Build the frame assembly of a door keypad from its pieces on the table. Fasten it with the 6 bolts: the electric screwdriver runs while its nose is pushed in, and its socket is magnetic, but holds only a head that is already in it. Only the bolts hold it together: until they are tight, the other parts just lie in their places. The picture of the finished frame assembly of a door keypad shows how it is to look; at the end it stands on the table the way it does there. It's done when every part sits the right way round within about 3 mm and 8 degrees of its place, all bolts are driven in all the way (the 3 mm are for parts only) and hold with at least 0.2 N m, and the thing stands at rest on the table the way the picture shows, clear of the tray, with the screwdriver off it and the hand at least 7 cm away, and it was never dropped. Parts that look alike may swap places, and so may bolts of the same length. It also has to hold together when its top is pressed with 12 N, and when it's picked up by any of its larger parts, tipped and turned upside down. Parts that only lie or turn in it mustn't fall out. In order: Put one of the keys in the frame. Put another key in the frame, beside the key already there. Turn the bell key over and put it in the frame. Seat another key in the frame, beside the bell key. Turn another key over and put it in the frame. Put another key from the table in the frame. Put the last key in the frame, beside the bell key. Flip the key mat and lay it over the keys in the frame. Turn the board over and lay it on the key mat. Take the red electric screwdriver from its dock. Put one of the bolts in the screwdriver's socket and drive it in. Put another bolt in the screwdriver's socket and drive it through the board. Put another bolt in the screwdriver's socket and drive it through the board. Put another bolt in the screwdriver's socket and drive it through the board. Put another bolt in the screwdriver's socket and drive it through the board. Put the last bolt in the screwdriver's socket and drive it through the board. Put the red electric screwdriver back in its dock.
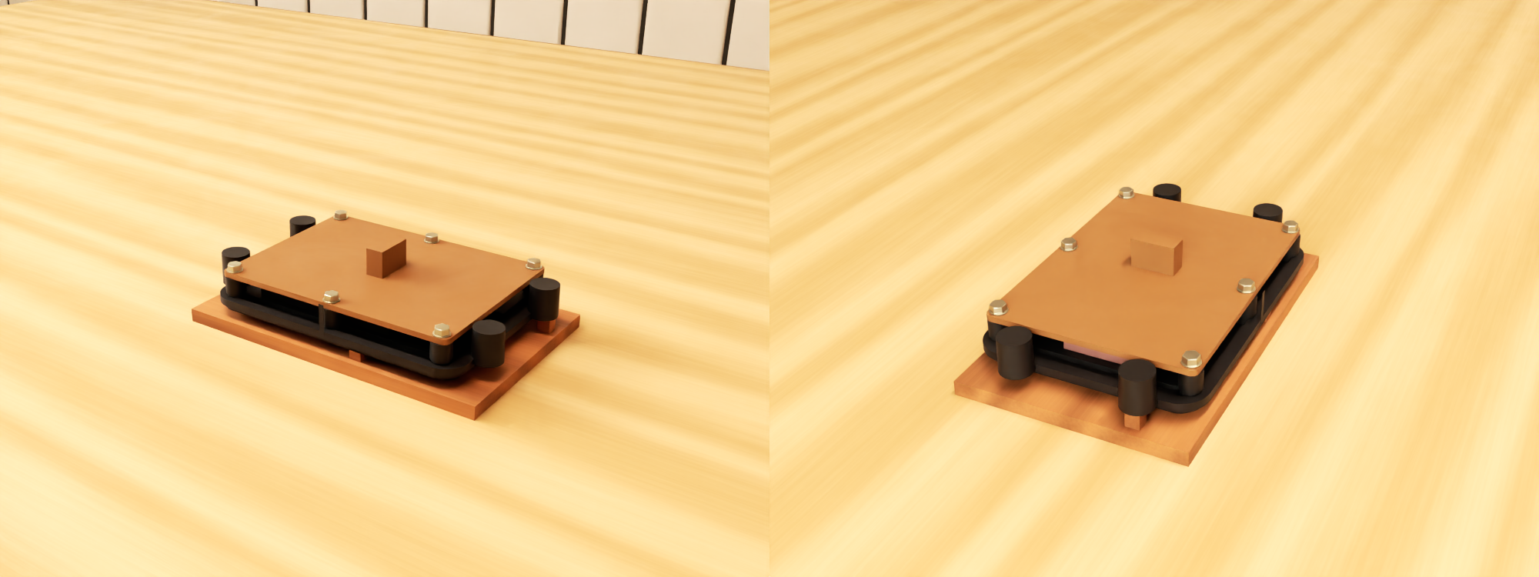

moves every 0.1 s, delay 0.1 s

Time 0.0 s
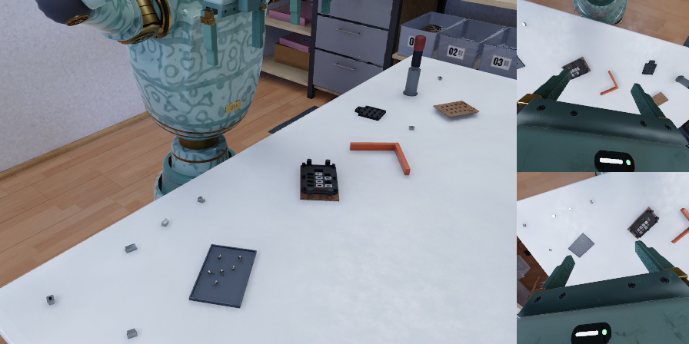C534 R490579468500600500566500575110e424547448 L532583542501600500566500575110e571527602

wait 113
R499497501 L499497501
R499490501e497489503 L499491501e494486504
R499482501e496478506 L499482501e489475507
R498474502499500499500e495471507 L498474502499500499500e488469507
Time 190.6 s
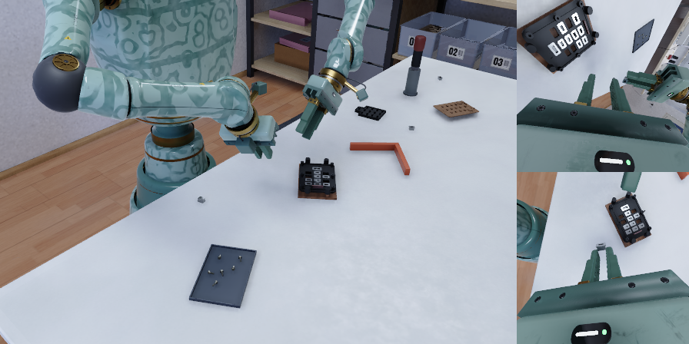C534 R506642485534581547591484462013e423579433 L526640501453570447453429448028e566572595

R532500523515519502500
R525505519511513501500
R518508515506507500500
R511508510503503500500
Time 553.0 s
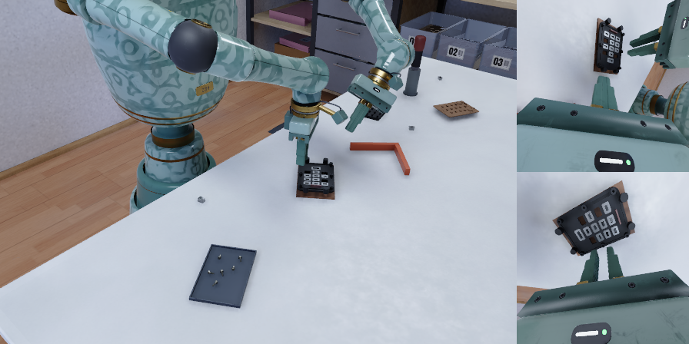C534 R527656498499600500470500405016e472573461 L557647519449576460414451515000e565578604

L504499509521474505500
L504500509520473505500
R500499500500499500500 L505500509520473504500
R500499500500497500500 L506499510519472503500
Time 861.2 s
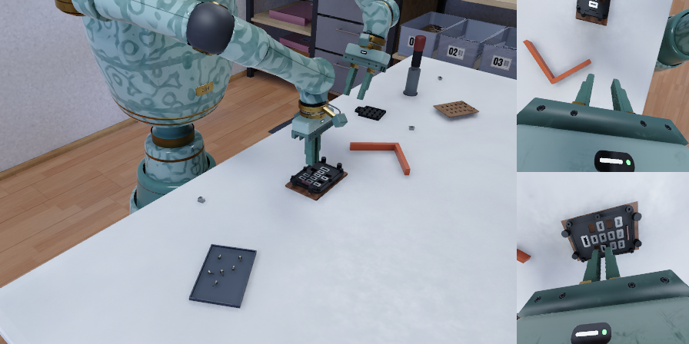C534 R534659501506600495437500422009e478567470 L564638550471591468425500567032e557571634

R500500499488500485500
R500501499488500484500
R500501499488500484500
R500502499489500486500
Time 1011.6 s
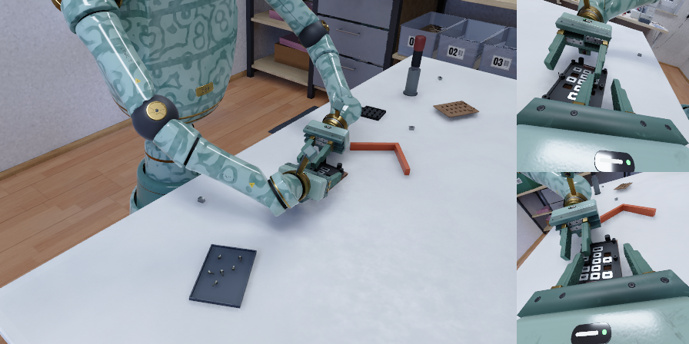C534 R540661494554527580583500444072e449611465 L530662504446526420417500556032e542614609

R506499498 L503498495
R506500498 L503499495
R506500498 L503500495
R506500499 L502501496
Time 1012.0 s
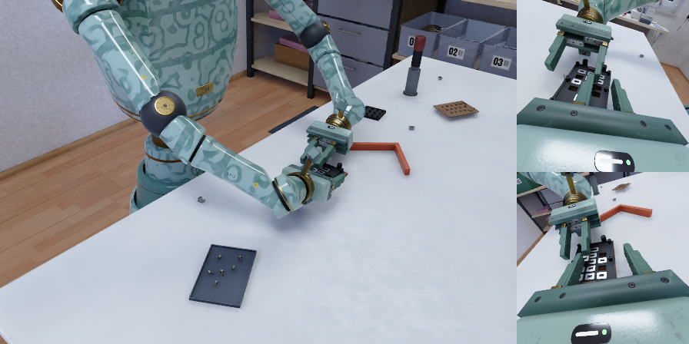C534 R542661492554527580583500444072e453609467 L532661502446525420417500556032e542614607

R504500500 L501501497
R503500501
L498500498
hold
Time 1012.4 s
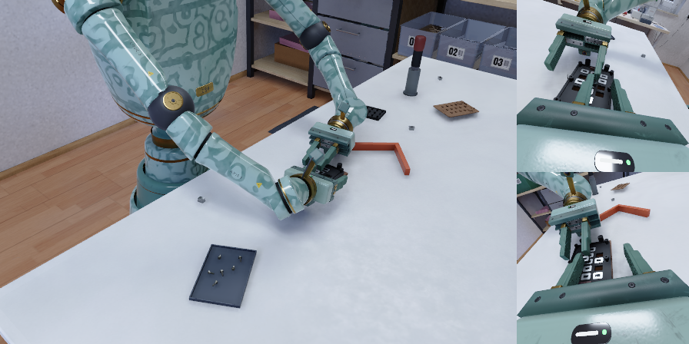C534 R543662492554527580583500444072e457608470 L533662501446526420417500556032e542614606

R501500502
hold
hold
hold
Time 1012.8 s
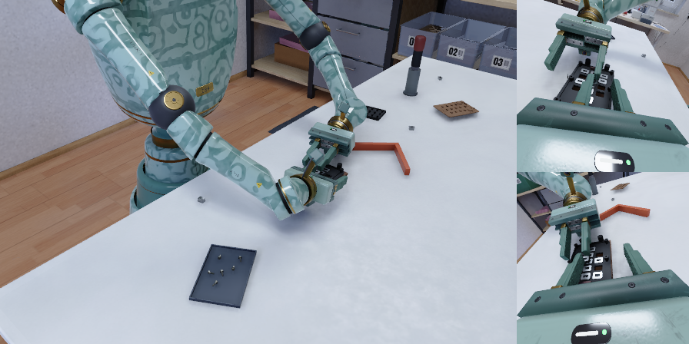C534 R543662492554527580583500444071e457607470 L533662501446526420417500556032e542614606

hold
hold
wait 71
R501499502 L499499499
R501499501
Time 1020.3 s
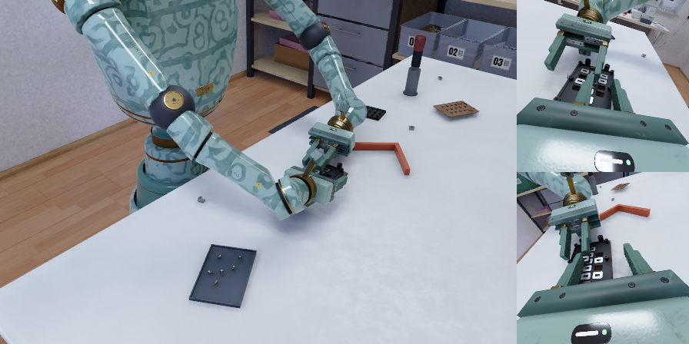C534 R543662492554527580583500444071e457607470 L533662501446526420417500556032e542614606

R500499500 L500499500
R499499499 L500499501
R498499498 L501499502
R498498497 L502497503
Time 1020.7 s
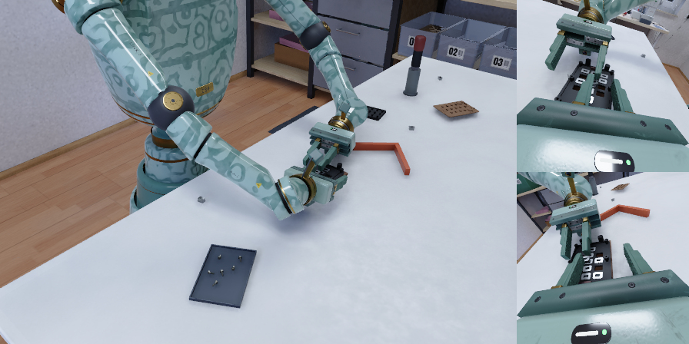C534 R543662492554526580583500444071e457608470 L533662501446525420417500556032e542614606

R497497497 L503496504
R497494497 L504493506
R496492496 L505489508
R496490494 L506486509
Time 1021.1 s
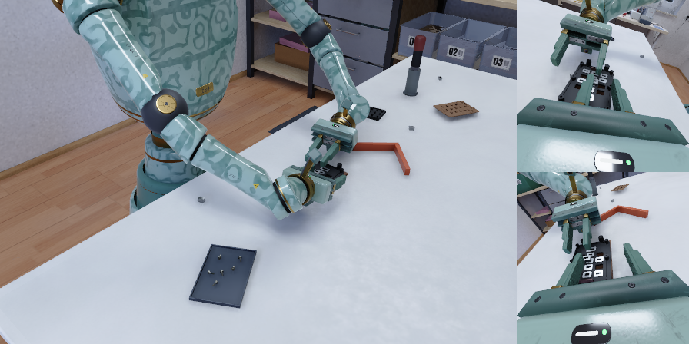C534 R542660490554526580583500444071e454608467 L535660503446525420417500556032e543613607

R495489494 L508483511
R495489495 L511482515502500498500
R496491496 L514482521506501496500
R497494498 L518483529510502492500
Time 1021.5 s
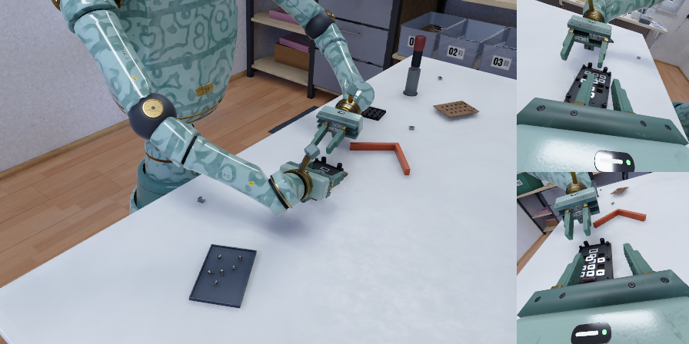C534 R540656488554526580583500444071e449608462 L538654508446527420417501556032e546609614

R499497500499500499460 L522484537515503488500
R499499501495499498460 L524485542519503485500
R499500502490497498469 L524484544521504484500
R498500503484495497500 L525484545522504483500
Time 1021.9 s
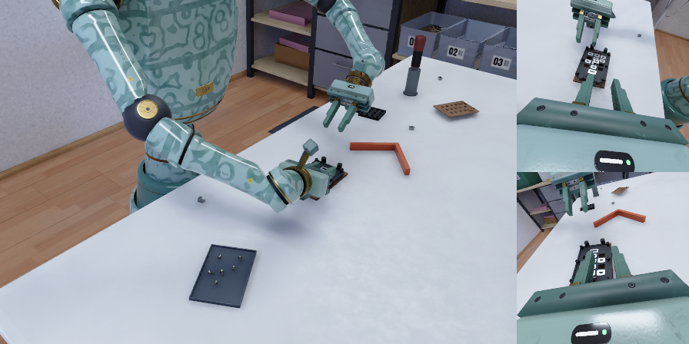C534 R540655488554530579583496445023e447608460 L549646525452555432420502559032e554592625

R497500504479494495500 L526486545523504483500
R498500505476492494500 L525488542522504484500
R498501506475490495500 L524489539520504486500
R498501505475488496500 L519491530516503490500
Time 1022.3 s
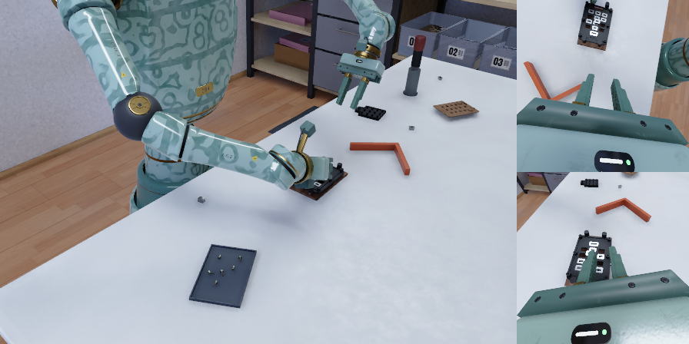C534 R539655490549550572587474458023e444604454 L559640543465583456423502564032e557576633

R498501505475487497500 L512493519511502493500
R498501504476487498500 L506496510506502496500
R498501505476486498500
R498501506477484499500
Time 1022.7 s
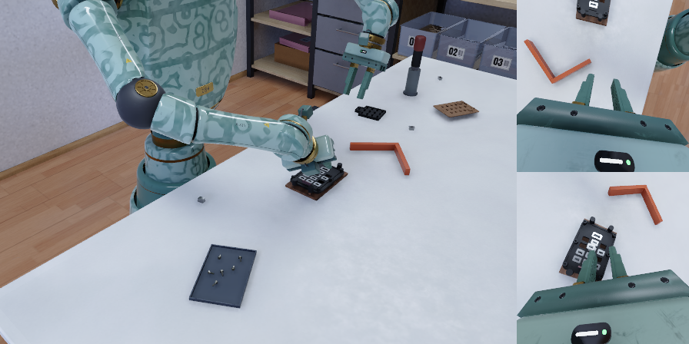C534 R538656491541569560591461483023e448595450 L564638550472591468425500566032e557571634

R499501505478483500500
R499501505479482501500
R498500505479482502500
R498500506479481503500
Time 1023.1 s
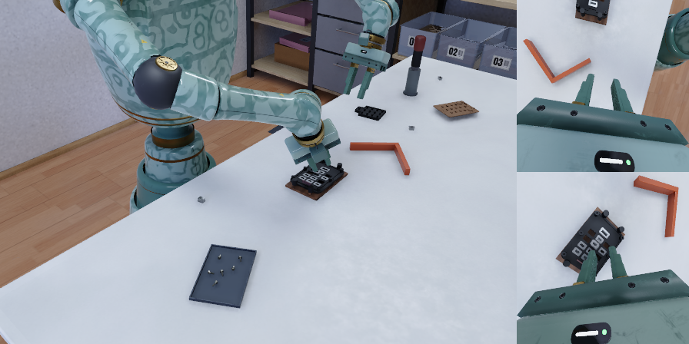C534 R538657494527587540589462524023e457586451 L564638550472591469426500567032e557571634

R498500506480481504500
R498501505481480505500
R497501505482480506500
R498501505484481507500
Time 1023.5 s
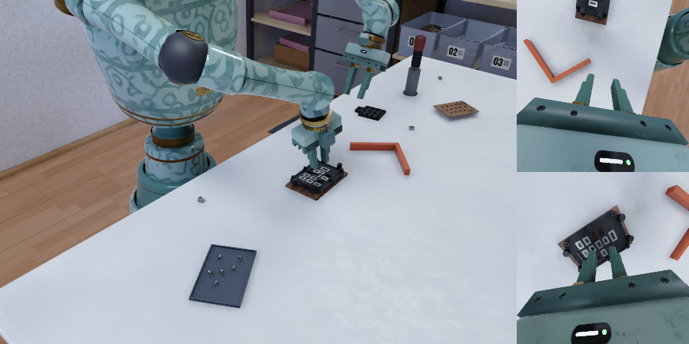C534 R537657496514597522581476554023e468577458 L564638550472591469426500567032e557571634

R498501505486483507500
R499500503490487506500
R499499502493492504500
R499499501496496502500
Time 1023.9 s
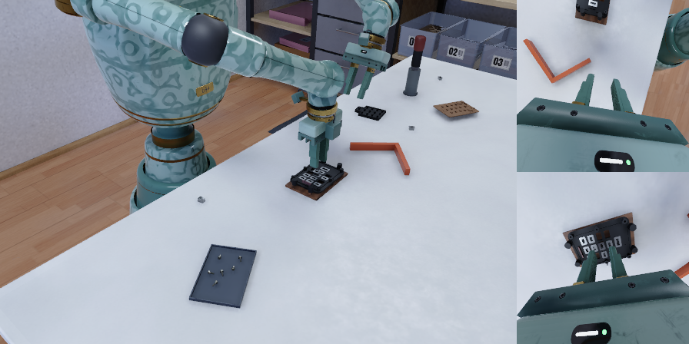C534 R536658498502600504566496575023e476572468 L564638550472591469426500567032e557571634

hold
hold
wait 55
R499501500500500500503
R499503501
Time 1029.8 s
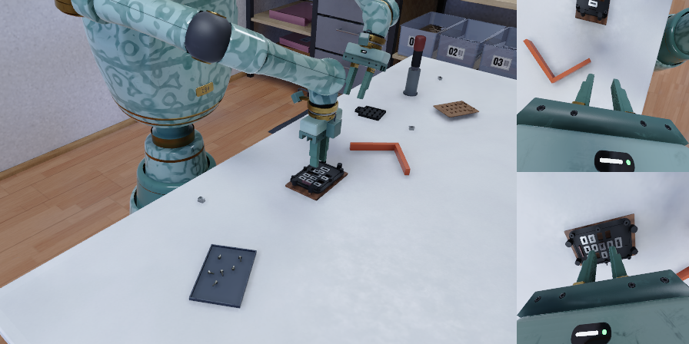C534 R536658498500600500563500577023e478571470 L564638550472591469426500567032e557571634

R499506501500500500496
R499510501
R499511500
R500510500
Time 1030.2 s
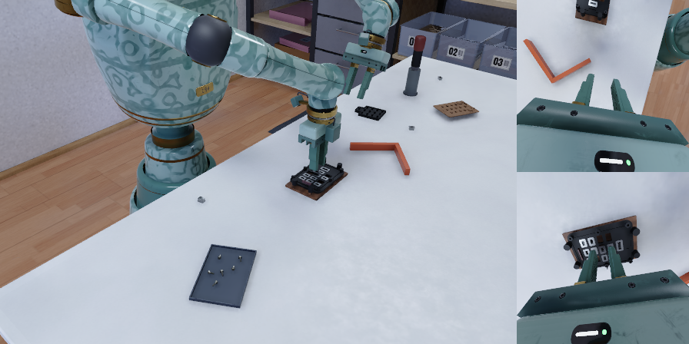C534 R536661498500600500563500577021e478573471 L564638550472591469426500567032e557571634

R500508500
R499506501
hold
R499501500
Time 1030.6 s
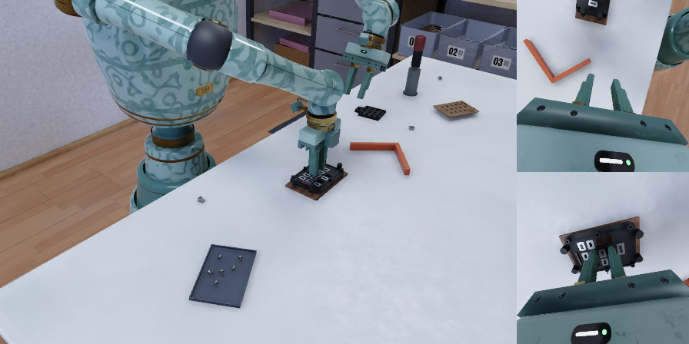C534 R536664498500600500563500577021e478576472 L564638550472591469426500567032e557571634

hold
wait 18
R500499500500500500495
hold
hold
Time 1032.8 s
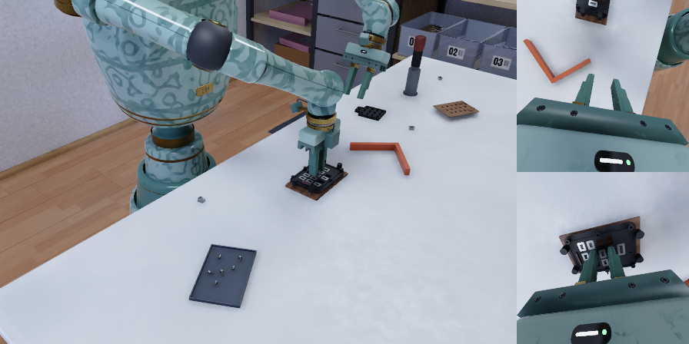C534 R536664498500600500563500577016e477576472 L564638550472591469426500567032e557571634

hold
R499500501500500500496
hold
R500500500500500500495
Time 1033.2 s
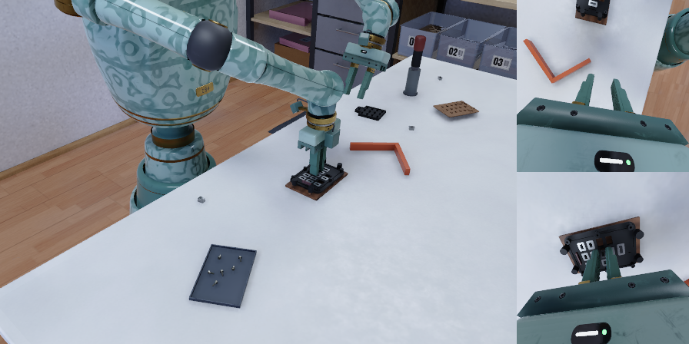C534 R536664498500600500563500577012e477576472 L564638550472591469426500567032e557571634

hold
R499498500
R499495500
R499490500
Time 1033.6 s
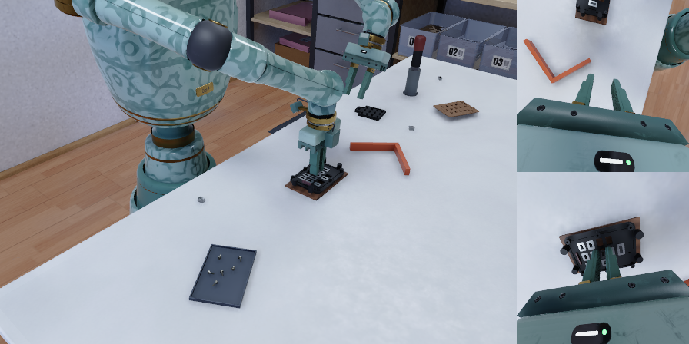C534 R536664498500600500563500577011e478576472 L564638550472591469426500567032e557571634

R499484500500502500500
R499481500500506500500
R500482500500512500500
R500485500499518500500
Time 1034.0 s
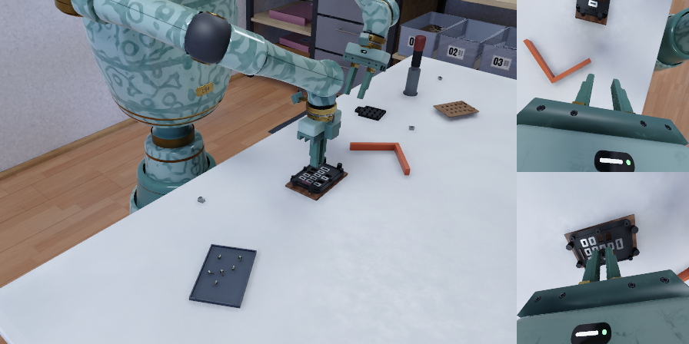C534 R536658498500600500566500575011e477572470 L564638550472591469426500567032e557571634

R499491501499525500500
R500496501498531500500
R500500500498533499500
R499500500498533499500
